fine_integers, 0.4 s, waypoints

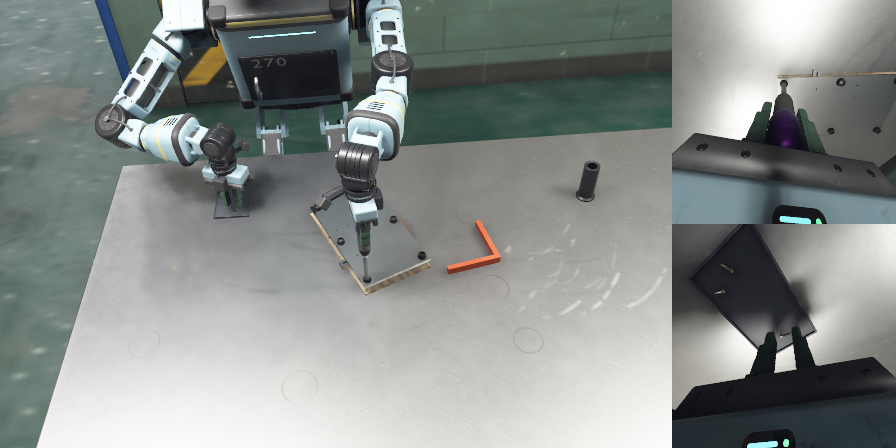R 391 -172 31, 0 0 -100, 36 93 0, 22. L 692 169 187, 1 0 -100, -99 -17 -1, 34. Base. Camera 1749 168 1287, -70 -4 -71, 2 100 -8
39136,-17190,3110,5816,30843,-36,2249,69210,16894,18717,-23937,20251,-95,3419,0,0,0

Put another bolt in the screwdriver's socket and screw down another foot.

39212,-17144,2705,5778,30859,-40,2249,69211,16894,18190,-23968,20280,-90,29,-1,-3,0
